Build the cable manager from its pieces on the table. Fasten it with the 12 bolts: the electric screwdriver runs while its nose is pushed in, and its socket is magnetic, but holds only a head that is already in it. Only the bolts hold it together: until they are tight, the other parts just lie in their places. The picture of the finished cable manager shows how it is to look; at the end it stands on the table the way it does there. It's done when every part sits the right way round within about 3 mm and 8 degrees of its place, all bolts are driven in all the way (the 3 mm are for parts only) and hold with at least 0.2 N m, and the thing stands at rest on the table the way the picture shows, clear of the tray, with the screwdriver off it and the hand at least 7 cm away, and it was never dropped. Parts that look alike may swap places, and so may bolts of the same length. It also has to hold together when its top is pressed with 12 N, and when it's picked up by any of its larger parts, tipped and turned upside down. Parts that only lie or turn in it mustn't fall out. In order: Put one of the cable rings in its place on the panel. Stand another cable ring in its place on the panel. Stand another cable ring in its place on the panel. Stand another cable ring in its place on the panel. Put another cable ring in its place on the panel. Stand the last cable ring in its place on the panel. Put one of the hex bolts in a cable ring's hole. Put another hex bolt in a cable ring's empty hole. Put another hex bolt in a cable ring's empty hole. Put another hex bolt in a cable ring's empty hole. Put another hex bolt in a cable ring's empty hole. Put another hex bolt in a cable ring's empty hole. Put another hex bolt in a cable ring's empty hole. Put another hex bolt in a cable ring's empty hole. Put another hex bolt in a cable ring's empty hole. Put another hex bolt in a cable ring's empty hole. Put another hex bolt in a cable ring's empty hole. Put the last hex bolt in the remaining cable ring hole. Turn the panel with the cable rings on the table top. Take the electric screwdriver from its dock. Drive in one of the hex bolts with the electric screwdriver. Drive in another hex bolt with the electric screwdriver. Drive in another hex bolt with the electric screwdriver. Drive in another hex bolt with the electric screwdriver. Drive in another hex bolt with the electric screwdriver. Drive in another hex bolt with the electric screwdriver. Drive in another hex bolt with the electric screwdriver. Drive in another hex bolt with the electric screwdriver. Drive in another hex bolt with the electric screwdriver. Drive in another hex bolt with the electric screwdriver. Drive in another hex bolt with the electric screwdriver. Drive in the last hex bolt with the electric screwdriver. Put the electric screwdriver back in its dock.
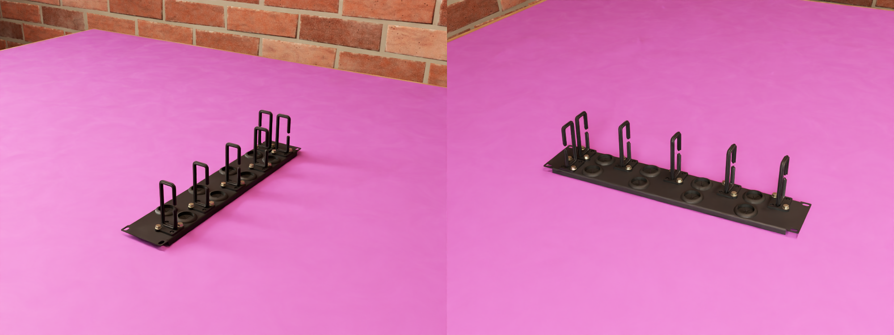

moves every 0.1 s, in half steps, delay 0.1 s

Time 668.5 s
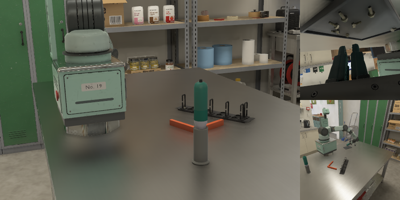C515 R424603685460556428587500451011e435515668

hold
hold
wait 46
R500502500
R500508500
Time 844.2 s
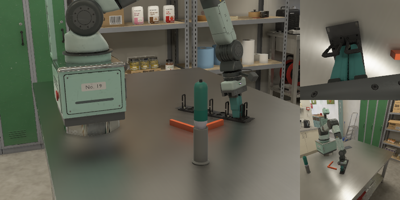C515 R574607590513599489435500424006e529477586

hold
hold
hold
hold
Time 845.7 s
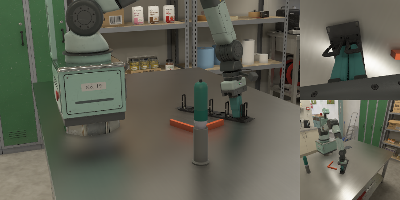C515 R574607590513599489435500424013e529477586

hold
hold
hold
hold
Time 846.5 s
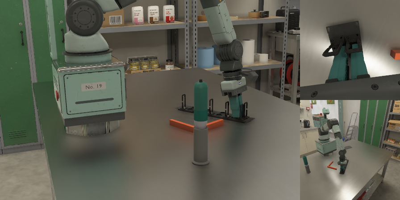C515 R574607590513599489435500424011e529477586

hold
hold
hold
hold
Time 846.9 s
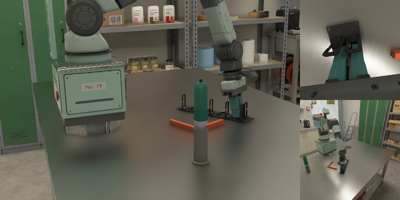C515 R574607590513599489435500424011e529477586

hold
hold
hold
hold
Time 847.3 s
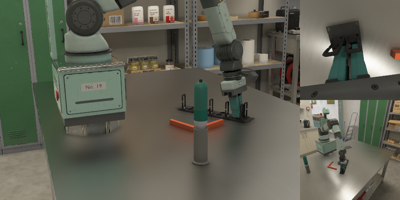C515 R574607590513599489435500424011e529477586

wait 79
R500498500
R498492500
R496482503e493484505
R495468505
R491452507
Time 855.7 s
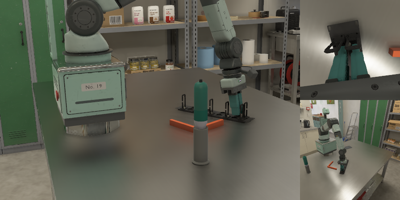C515 R573604590514598489435501424011e528475587

R487434510
R484422515
R480424515502502502500
R471434521504504501500
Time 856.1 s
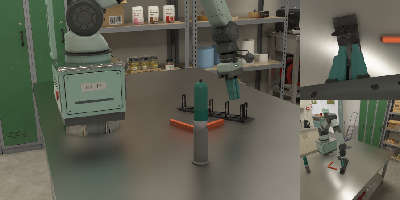C515 R569588593513599490435501424011e520461585

R460454530508506501500
R448474544512506502500
R435492552515510504500
R424504562519512503500
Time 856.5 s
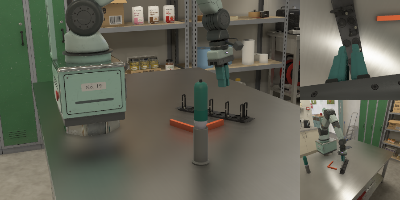C515 R559581602512599497431506428011e513453585

R420512563521512503500
R420514563521512503500
R417512567521512505500
R418510571519514505500
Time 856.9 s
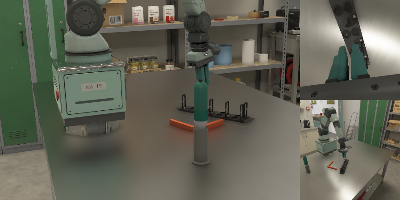C515 R541584616510599511424515436011e510451589

R420510573519514505500
R422512574521512507500
R429512576521512507500
R437514576519512507500
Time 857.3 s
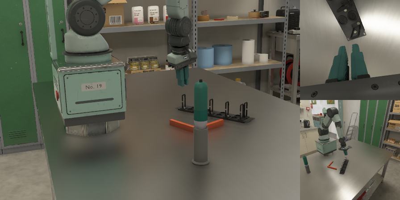C515 R527586629508597523419520445011e509450595

R439516576519512507500
R437516576519512507500
R433512581519512507500e510528537
R432510583520512509500
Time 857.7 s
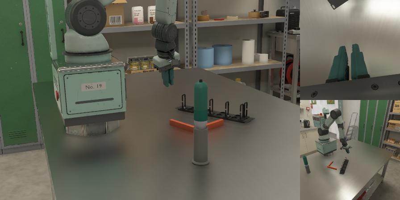C515 R511589648506593537412522458011e510456606

R431512579520510509500
R430514575517510507500
R428514574517510507500
R426512572517510507500
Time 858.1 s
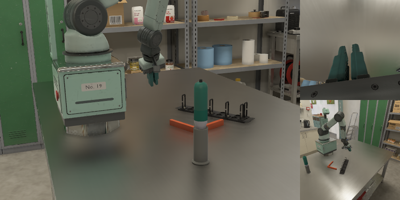C515 R496592665504587548408522468011e511463617

R423510568518508509500
R423508566518508509500
R423510568516510510500
R421512569516510510500
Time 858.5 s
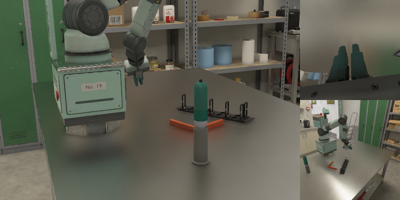C515 R480594680502581558404519477011e508472629

R418512561518508509500
R415512553520508509500
R414512543518510511500e485572551
R408512536518510513500
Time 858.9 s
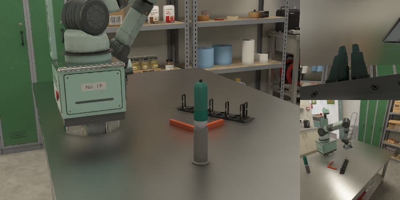C515 R461597692500573568402514486011e504486642

R405510527520508513500
R400510521520508513500
R406512518518508513500
R420514518516506512500
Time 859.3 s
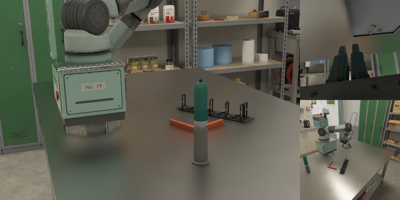C515 R441599697499563578400505494011e497502653

R434516518514504510500e468570527
R456514515511504506500
R475512510
R489508506502500502500
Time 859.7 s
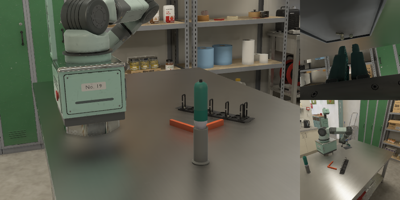C515 R431602700498557582400501497011e492512657

hold
hold
R500500500
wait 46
R500502500
R498508502500502502500
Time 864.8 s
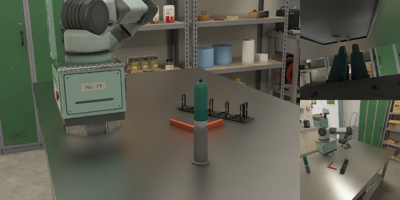C515 R430603700497556583400500497011e491514658

R499512504500504502500
R498514502
R500512500
R502510500
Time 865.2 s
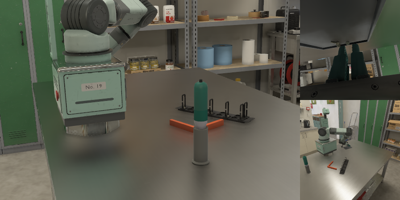C515 R430606701498556583400499499011e490517658

R502506500
hold
hold
R500500500500500500489
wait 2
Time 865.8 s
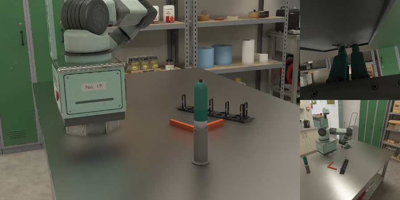C515 R430607700498556583400499499010e490518658

hold
hold
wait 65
R502496500
R506492499
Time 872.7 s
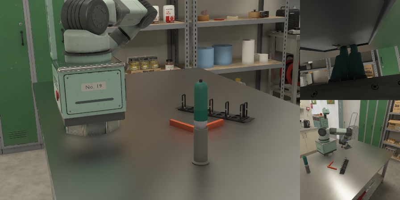C515 R430606700498556583400499499006e490517658

R520488499495498497500
R538486498493496495500
R558488497489496492500
R575492499486494490500
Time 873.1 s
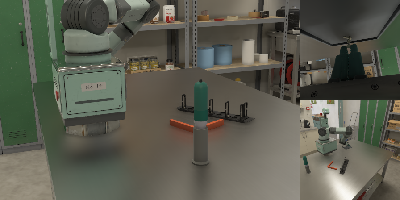C515 R438604700499560580400503496006e494509655

R591496500484492488500e545436461
R601500499484492486500
R607498498482492487500
R600496495482492489500
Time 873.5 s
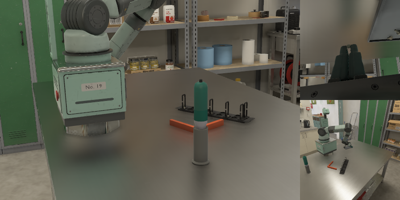C515 R458603700500569572401511490006e503495647

R603496488482492489500
R600500479482492489500e526452458
R591498470484492490500
R589496462486492490500
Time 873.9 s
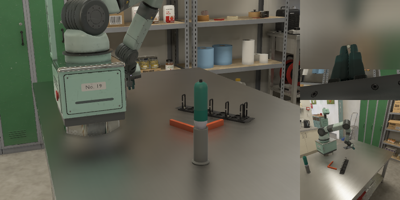C515 R477603697502577564403517483006e507486640

R588496450486492490500
R589496444485494492500
R589496446487494492500
R589496448487492492500
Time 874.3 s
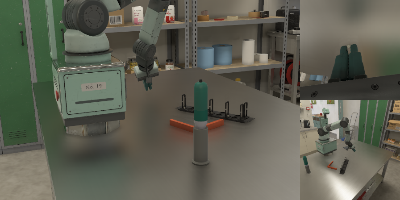C515 R499602685504583555406522475006e513477627

R587496448487492492500
R589496448485492492500
R586498442485492492500
R580498439485490494500
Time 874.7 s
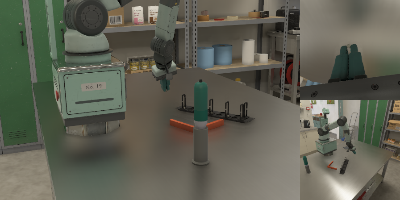C515 R518601673506588546409524466006e517472618

R572500430485490494500
R565502423485490492500
R560502416485490492500
R558500412483490493500
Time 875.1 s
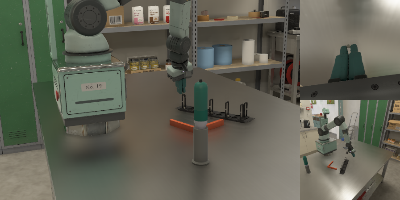C515 R532601657507593537413524457006e520470608

R555498411483490493500
R555498409481490493500
R553502411481490493500
R554504413481488495500
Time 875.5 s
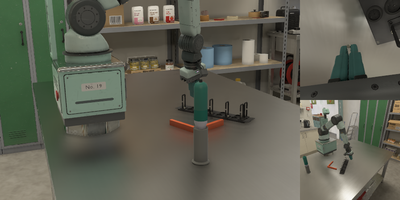C515 R544601637510596525418522447006e522468600

R558502412481486495500
R561498412481486495500
R562496416479488495500
R563496420479488495500e506504485
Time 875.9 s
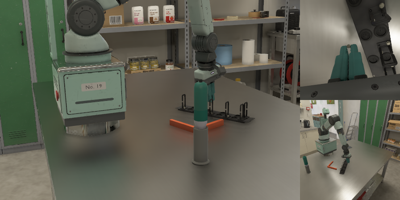C515 R555601621511598514424517437006e523468593

R567496423479486495500
R568498425479486495500
R558504430479488495500
R549510436483490496500
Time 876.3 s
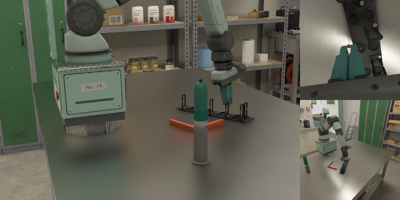C515 R571601603514599498432508427006e526471589

R539514452488492498500
R530516469492496499500
R518516485496498499500
R507512495
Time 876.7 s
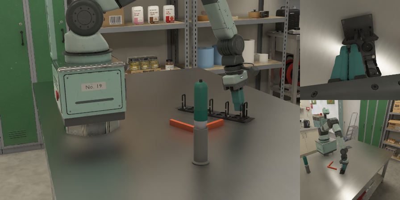C515 R577604595515599492435504424006e529476587

hold
R500502502
hold
hold
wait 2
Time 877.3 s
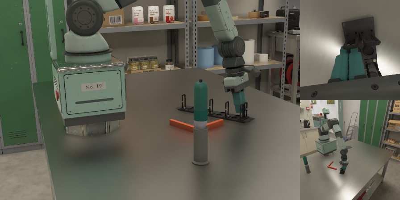C515 R577605595516598492435504424006e529476587

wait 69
R500504500
R502510500498498500500
R504510499
R502506500
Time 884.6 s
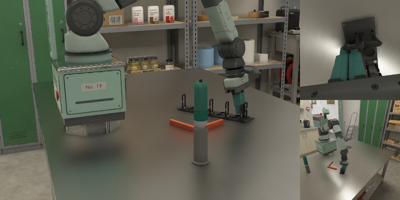C515 R578606595515598491436503423006e530478588

R500504500
R500504500
R502504500
hold
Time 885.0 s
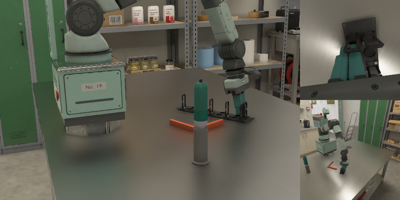C515 R578607595516598491436503423006e530478588

hold
R502502500
hold
hold
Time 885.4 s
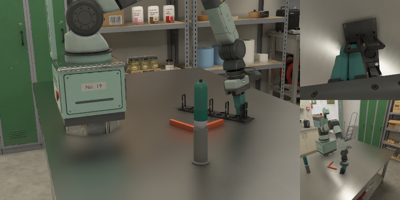C515 R578607595515598491436503423006e530479588

R502498498
hold
R502500498
R500502500
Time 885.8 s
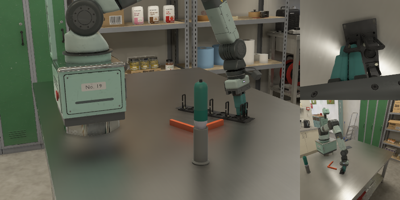C515 R578607595515598492436503423006e530479588

R500502502
R498502502
R498502500
hold
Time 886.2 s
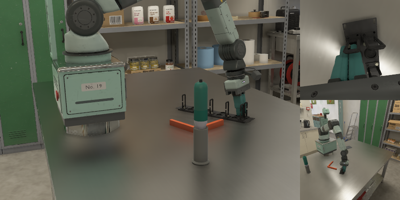C515 R578607595516598491436503423006e530479588

hold
hold
hold
hold
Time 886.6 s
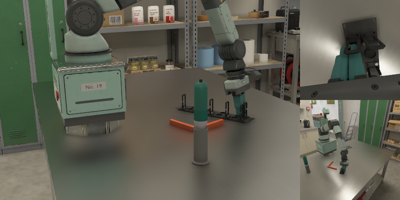C515 R578607595516598491436503423006e530479588

hold
hold
hold
hold
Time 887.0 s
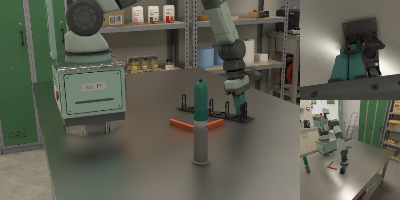C515 R578607595516598491436503423006e530479588

hold
hold
hold
hold
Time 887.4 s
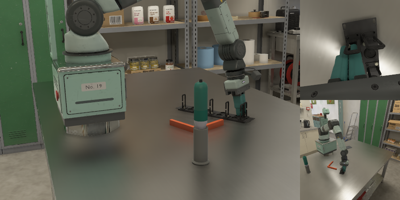C515 R578607595516598491436503423006e530479588

hold
hold
hold
hold
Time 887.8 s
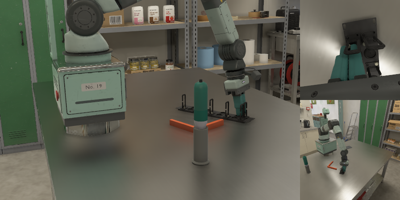C515 R578607595516598491436503423006e530479588

hold
hold
hold
hold
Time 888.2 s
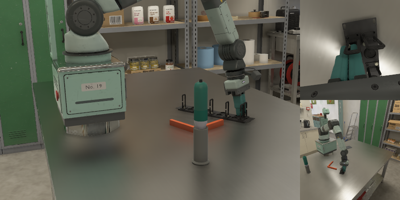C515 R578607595516598491436503423006e530479588

hold
hold
hold
hold
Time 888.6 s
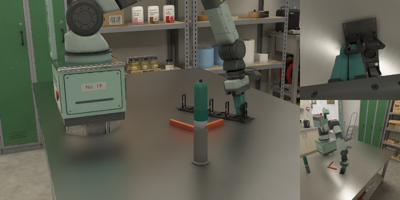C515 R578607595516598491436503423006e530479588

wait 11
R500502500500500500515
R500502500500500500505
hold
hold
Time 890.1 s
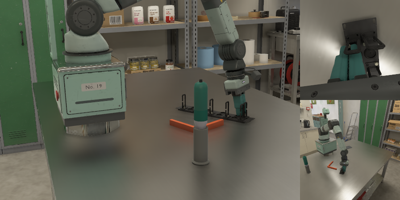C515 R578607595515598491436503423011e530479588

hold
hold
hold
hold
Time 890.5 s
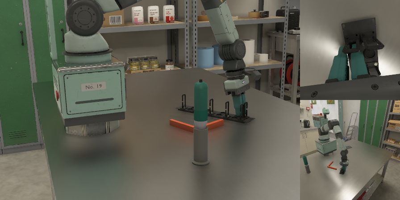C515 R578607595515598491436503423011e530479588

hold
hold
hold
hold
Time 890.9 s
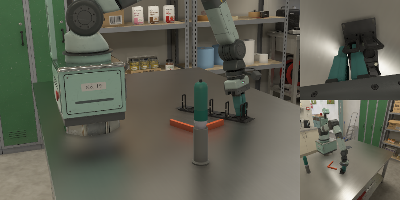C515 R578607595515598491436503423011e530479588

hold
hold
hold
hold
